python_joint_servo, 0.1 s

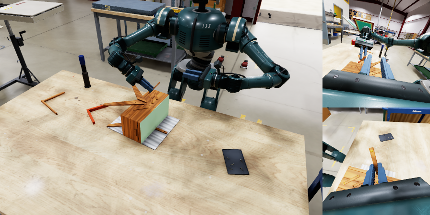R joints 70 34 -61 78 -65 80 -74, 518 -72 275, -15 76 -63, 94 30 14, 10. L joints 53 52 -53 101 -29 51 -76, 458 82 365, 0 -100 -1, -100 0 0, 26. Torso joints 414. Base. Camera 1320 350 860, -72 -33 -61, -42 91 1
right.servo_j([1.217, 0.602, -1.056, 1.359, -1.140, 1.388, -1.286])
right.gripper.move(0.010)
left.servo_j([0.933, 0.915, -0.919, 1.766, -0.498, 0.892, -1.335])
left.gripper.move(0.026)
torso.move(0.414)
base.move(0.000, 0.000, 0.000)

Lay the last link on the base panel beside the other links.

right.servo_j([1.287, 0.559, -1.119, 1.288, -1.232, 1.461, -1.334])
right.gripper.move(0.000)
